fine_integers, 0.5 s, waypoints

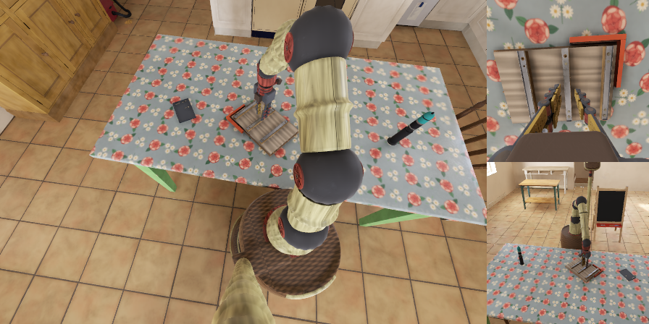R 593 -112 836, 0 0 -100, 92 39 0, 30. Base. Camera 34 171 1623, 38 -13 -91, -31 -95 0
59299,-11245,83586,17392,26121,34,3033,0,0,0

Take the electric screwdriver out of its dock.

58855,-11407,85458,18849,25040,36,2031,-7,-11,0
